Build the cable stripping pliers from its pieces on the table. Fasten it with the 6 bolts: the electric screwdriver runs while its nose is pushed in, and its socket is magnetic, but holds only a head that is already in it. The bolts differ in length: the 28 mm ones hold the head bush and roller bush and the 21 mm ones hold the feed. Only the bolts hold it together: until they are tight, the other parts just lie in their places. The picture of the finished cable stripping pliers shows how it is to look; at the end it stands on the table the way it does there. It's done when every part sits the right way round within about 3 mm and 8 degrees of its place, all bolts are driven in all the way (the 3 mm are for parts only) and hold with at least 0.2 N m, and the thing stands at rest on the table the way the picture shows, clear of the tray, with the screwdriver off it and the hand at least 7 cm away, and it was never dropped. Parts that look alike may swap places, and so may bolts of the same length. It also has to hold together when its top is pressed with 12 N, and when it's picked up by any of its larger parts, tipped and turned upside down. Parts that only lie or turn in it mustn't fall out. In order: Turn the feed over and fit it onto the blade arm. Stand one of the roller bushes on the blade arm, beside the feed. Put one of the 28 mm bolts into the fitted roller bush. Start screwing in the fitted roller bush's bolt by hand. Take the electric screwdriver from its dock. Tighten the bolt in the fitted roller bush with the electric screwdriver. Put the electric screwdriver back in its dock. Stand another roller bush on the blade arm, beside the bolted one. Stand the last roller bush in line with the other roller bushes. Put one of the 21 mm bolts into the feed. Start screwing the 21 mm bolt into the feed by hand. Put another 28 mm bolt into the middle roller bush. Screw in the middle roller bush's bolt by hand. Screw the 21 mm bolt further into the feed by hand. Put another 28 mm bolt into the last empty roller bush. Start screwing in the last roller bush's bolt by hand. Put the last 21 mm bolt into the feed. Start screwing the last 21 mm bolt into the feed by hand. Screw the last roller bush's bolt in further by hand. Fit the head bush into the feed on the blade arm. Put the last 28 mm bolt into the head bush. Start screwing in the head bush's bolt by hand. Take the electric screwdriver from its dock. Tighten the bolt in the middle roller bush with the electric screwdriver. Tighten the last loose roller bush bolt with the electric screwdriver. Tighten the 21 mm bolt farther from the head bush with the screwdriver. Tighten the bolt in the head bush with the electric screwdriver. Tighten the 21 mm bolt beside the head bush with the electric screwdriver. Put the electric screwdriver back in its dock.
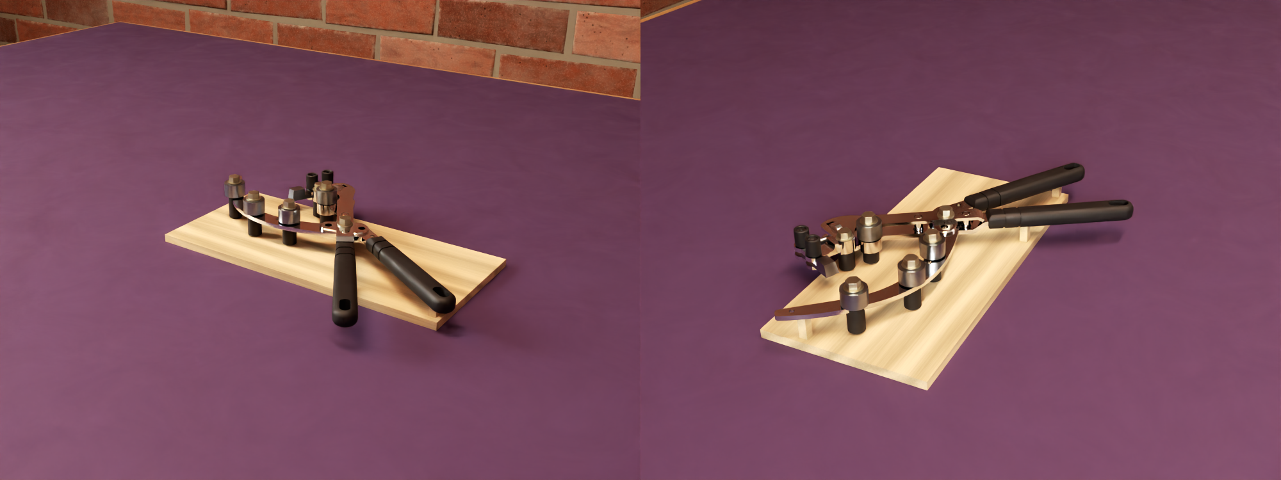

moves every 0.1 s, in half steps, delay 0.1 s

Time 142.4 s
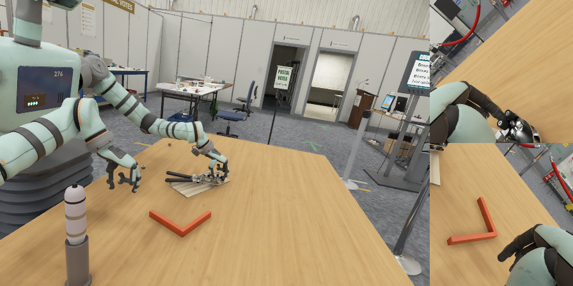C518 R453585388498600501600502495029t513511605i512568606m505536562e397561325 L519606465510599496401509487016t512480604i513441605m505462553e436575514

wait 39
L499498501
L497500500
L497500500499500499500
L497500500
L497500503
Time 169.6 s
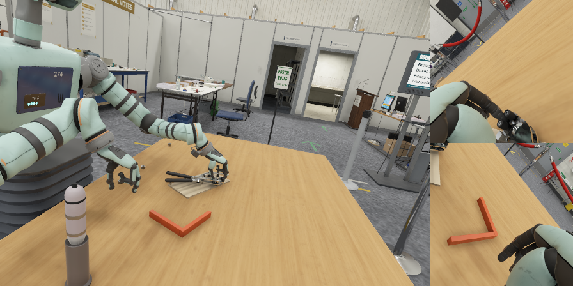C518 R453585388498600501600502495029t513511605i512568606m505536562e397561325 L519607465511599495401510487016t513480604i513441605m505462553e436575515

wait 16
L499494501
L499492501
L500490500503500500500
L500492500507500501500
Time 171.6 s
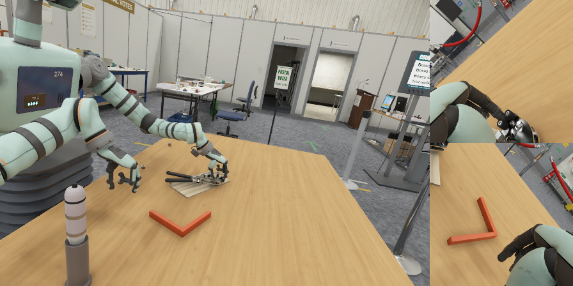C518 R453585388498600501600502495029t513511605i512568606m505536562e397561325 L519607465511599496401510487016t513480604i513441605m505462553e436575515

L499494501510500501500
hold
L500496500503500500500
hold
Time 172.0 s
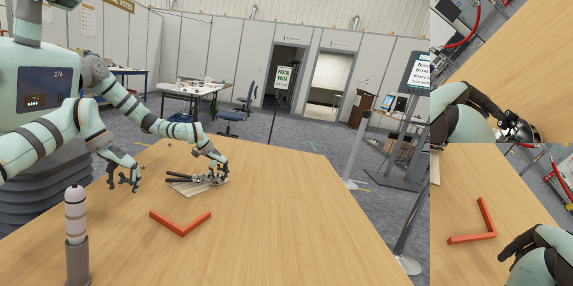C518 R453585388498600501600502495029t513511605i512568606m505536562e397561325 L520606466510599501401510487016t513480604i513441605m505462553e437575513

hold
L497496500
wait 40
L497496500497500500500
L497498503494500500500
L497500503493500499500
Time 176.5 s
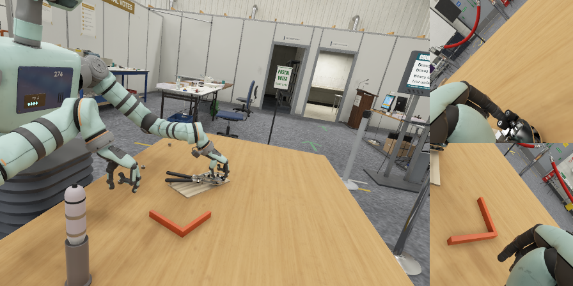C518 R453585388498600501600502495029t513511605i512568606m505536562e397561325 L519606465510599500401510487016t513480604i513441605m505462553e437575513

L499500501493500499500
L499500501494500500500
L497500500
L497500500
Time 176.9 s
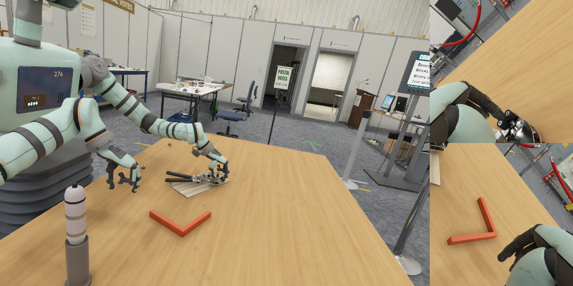C518 R453585388498600501600502495029t513511605i512568606m505536562e397561325 L520607466510599495401510487016t513480604i513441605m505462553e436575515

hold
hold
hold
hold
hold
L497496500
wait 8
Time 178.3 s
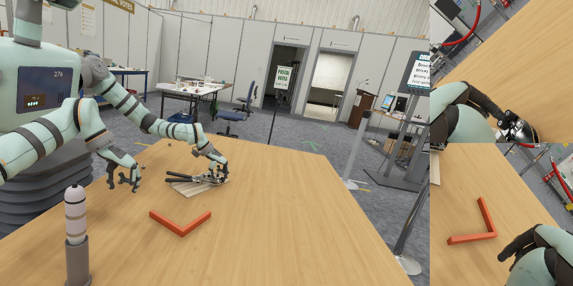C518 R453585388498600501600502495029t513511605i512568606m505536562e397561325 L519608466510599495401510487016t513480604i513441605m505462553e436575515

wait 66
Lt502483495i502517495m500500501
Lt503472489i504528489
Lt504467485i505533485
L496496502t504469486i505531486
L496498502t502485496i502516496
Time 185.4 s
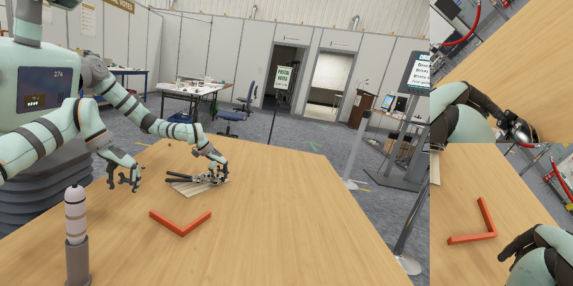C518 R453585388498600501600502495029t513511605i512568606m505536562e397561325 L519608466510599495401510487013t513478604i513441605m505462554e436575515

Lt500501500i499500500
Lt500502500i500499500
Lt499502500i500499500
Lt500502500i501499500
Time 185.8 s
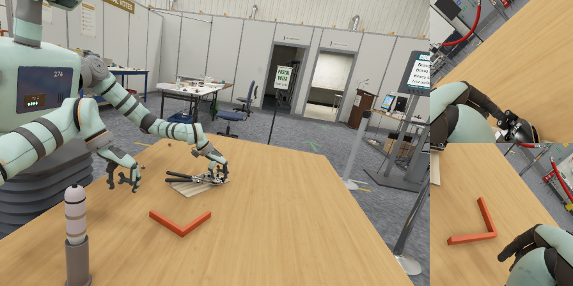C518 R453585388498600501600502495029t513511605i512568606m505536562e397561325 L519608466510599495401510487017t513480604i513439605m505462554e436575515

Lt500503500i501498500
hold
Lt500503500
L499494501
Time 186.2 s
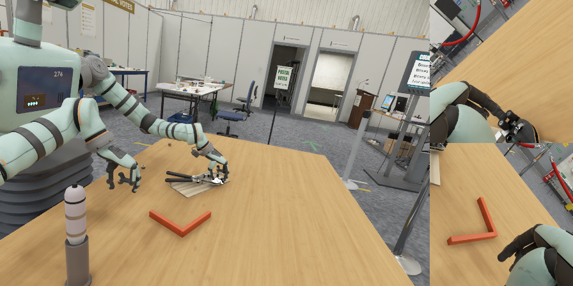C518 R453585388498600501600502495029t513511605i512568606m505536562e397561325 L519608466510599495401510487020t513482604i513437605m505462554e436575515

L500492500i500501500
L499486499i499500500m500501502
L497478500t500501501m500501507
L487474499502500504500t500496501i499505500m500501508
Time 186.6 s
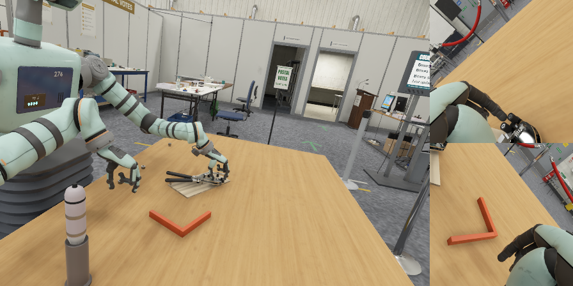C518 R453585388498600501600502495029t513511605i512568606m505536562e397561325 L519606466510599495401510487021t513484604i513437605m505463555e436575515

L472474495505500510500
L460476493505500513500t500495500i500506500
L453478492505500513500t500495500i500506500e498504496
L449484493503500511500t500495500i500506500
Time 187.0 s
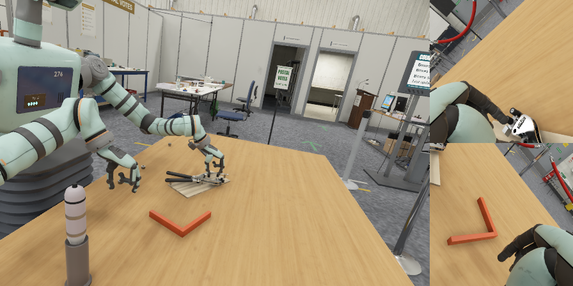C518 R453585388498600501600502495029t513511605i512568606m505536562e397561325 L511601464502600498401502487013t513479605i513443606m505464562e436576514

L449490493t500495500i501506500
L459494494t500495500i501506500
L470498497t500495500i501506500
L484500499t500495500i501506500
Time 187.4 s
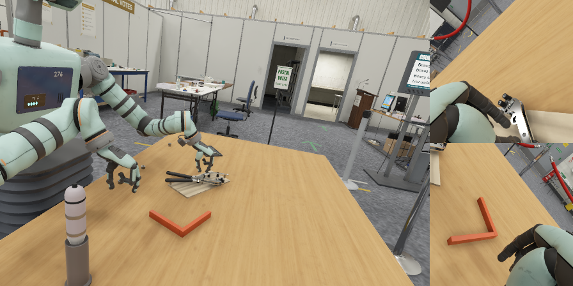C518 R453585388498600501600502495029t513511605i512568606m505536562e397561325 L502600463500600499401500487004t513474605i513450606m505463562e432579515

Lt500495500i501506500
Lt500495500i501506500
L499496499t500495500i500505499
Lt500494500
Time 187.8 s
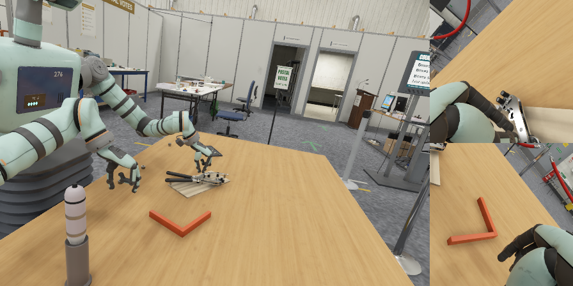C518 R453585388498600501600502495029t513511605i512568606m505536562e397561325 L502600463500600499401499487000t513468605i514457606m505463562e432579515

Lt500498499i500502499
Lt501488495i502512495m500500499
Lt503477489i505523488m500500497
Lt504467481i507532479
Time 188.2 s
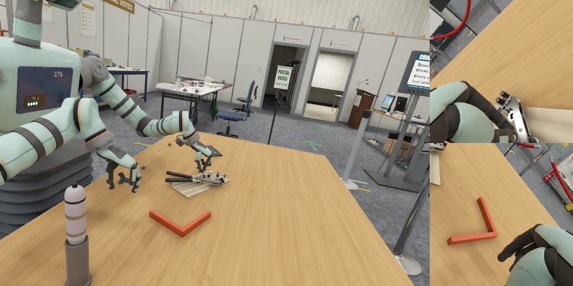C518 R453585388498600501600502495029t513511605i512568606m505536562e397561325 L502600463500600499401499487000t513466604i514458605m505463562e432579515

Lt505467480i507532478m500500497
Lm500500497
Lt506496499i500501500
Lt506492497i500499501m500500498
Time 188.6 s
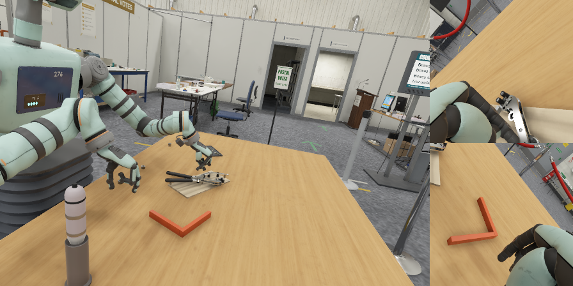C518 R453585388498600501600502495029t513511605i512568606m505536562e397561325 L502600463499600499401499487000t508451597i518479594m505462558e432579515

Lt506494499i499497503m500500498
Lt506496499i500498501
Lt506491496i501503498m500501498
Lt505493497i501503498m500501499
hold
Lt504501501i499495503
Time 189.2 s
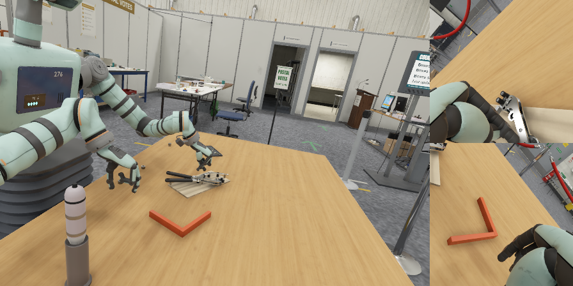C518 R453585388498600501600502495029t513511605i512568606m505536562e397561325 L502600463500600499401499487000t509451599i518476597m505460559e432579515

Lt504504502i498492504m500502499
Li498492504m500502500
Lt505501501i499494503
Lt508480487i503514489m500501499
Lm500500498
Lt505505503i498490506m500500498
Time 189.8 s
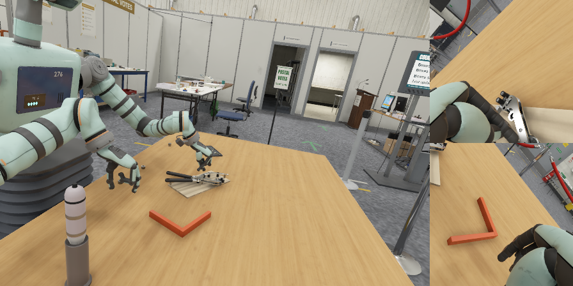C518 R453585388498600501600502495029t513511605i512568606m505536562e397561325 L502600463499600499401499487000t509450598i518478595m505461558e432579515

Lt505505504i498489507m500501499
Lt505505503m500502500
Lt505512505i497483507m500503500
Lt504511504m500503501
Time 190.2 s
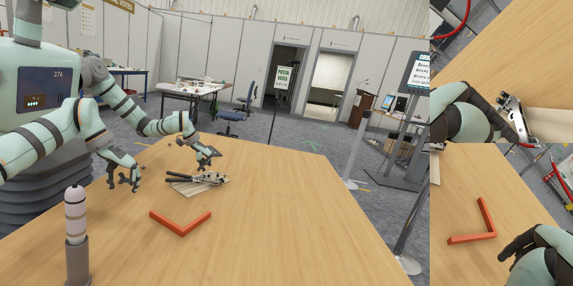C518 R453585388498600501600502495029t513511605i512568606m505536562e397561325 L502600463499600499401499487000t509453600i517474598m505461558e432579515

Lm500502502
Lm500501503
Lt506506503
hold
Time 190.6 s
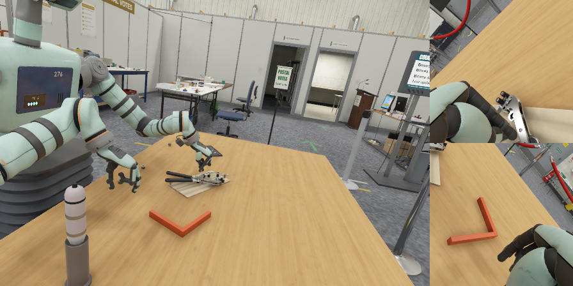C518 R453585388498600501600502495029t513511605i512568606m505536562e397561325 L502600463499600499401499487000t507459602i516467602m505463561e432579515

hold
hold
Lt506504502m500500501
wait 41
L497498500
L496502502
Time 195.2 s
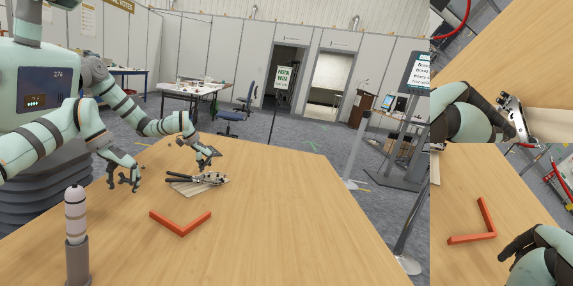C518 R453585388498600501600502495029t513511605i512568606m505536562e397561325 L502600463500600499401499487000t507460603i515464603m505463562e432579515

L496510502
L497516503
L499516501
L499514501
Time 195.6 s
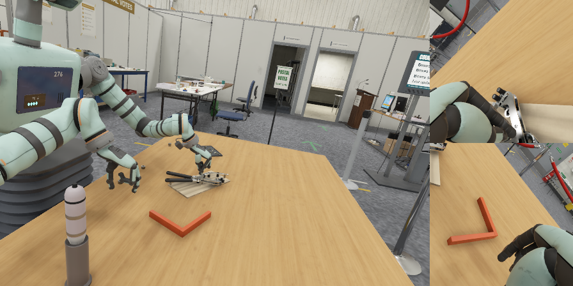C518 R453585388498600501600502495029t513511605i512568606m505536562e397561325 L502604463500600499401499487000t507460603i515464603m505463562e431580515

L499510501
L499506501
L499506501
L499506501
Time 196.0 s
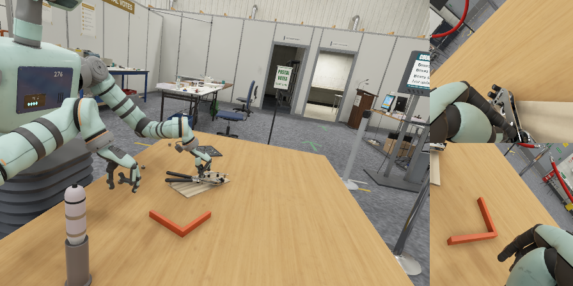C518 R453585388498600501600502495029t513511605i512568606m505536562e397561325 L502606464500600499401500487000t507460603i515464603m505463562e430581516

R500498500 L497508500
hold
hold
hold
L499502501
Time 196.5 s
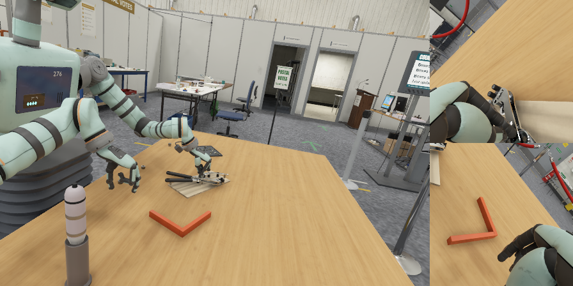C518 R453585388498600501600502495029t513511605i512568606m505536562e397561325 L502606464500600499401500487000t506459603i515464603m505463562e430581516

L499494501
L499484504
L496472510
L495460517
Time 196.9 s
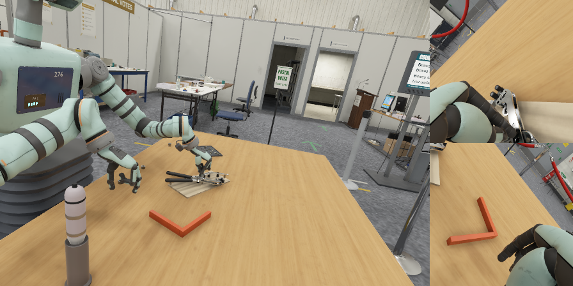C518 R453585388498600501600502495029t513511605i512568606m505536562e397561325 L502604464499600499401499487000t507460603i515464603m505463562e430581516

L495450523e509484514
L496458519
L498472511
L499484507
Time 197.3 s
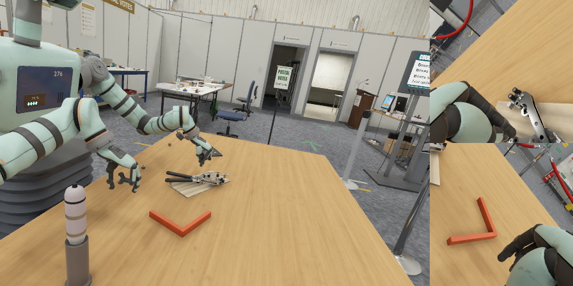C518 R453585388498600501600502495029t513511605i512568606m505536562e397561325 L501595468500600499401499487000t507460603i515464603m505463562e432578518

hold
hold
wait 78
L499498499
L498504493
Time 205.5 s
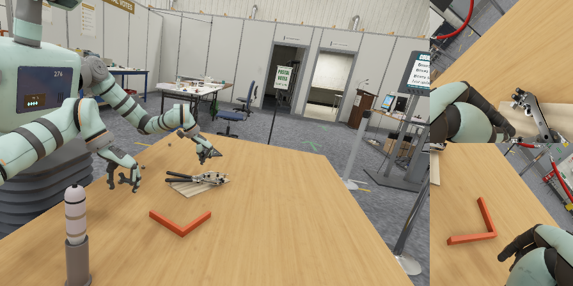C518 R453585388498600501600502495029t513511605i512568606m505536562e397561325 L501595469499600499401499487000t507461603i515462604m505463562e432578518

L498510487
L499520477
L500530473
L501530482
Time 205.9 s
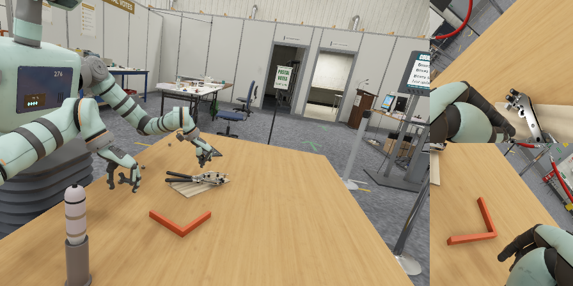C518 R453585388498600501600502495029t513511605i512568606m505536562e397561325 L502599465499600499401499487000t507461603i515462604m505463562e432579515

L500526492
L497520497
L497514500
L497510500
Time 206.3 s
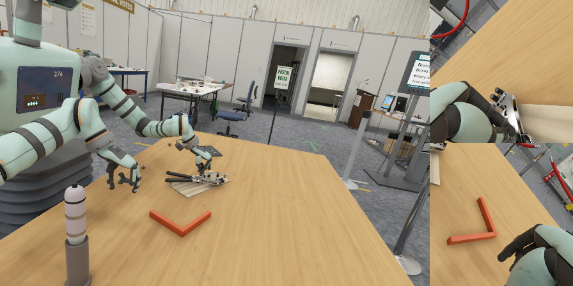C518 R453585388498600501600502495029t513511605i512568606m505536562e397561325 L502605463499600499401499487000t507461603i515462604m505463562e431580515

L497506500
L499502501
L499500501
L499502501
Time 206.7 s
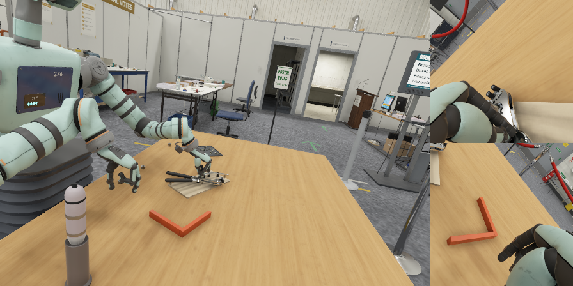C518 R453585388498600501600502495029t513511605i512568606m505536562e397561325 L502606463500600499401499487000t507461603i515462604m505463562e430580515

hold
L499502504
hold
L499502504
